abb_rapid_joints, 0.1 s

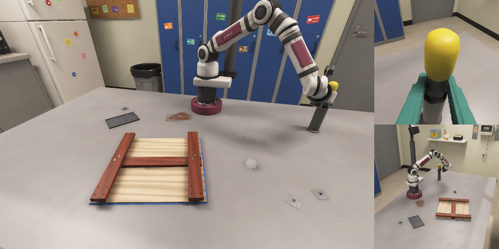R joints -55 54 86 48 82 21, 92 502 134, -72 51 -47, 58 82 0, 29. Camera 867 158 434, -81 -26 -52, -29 96 -2
MoveAbsJ [-54.8,53.6,86.0,47.5,81.6,20.7], vmax, fine, tool0;
g_MoveTo 29.0;

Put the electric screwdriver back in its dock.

MoveAbsJ [-54.8,53.7,86.2,47.9,81.2,20.4], vmax, fine, tool0;
g_MoveTo 0.0;
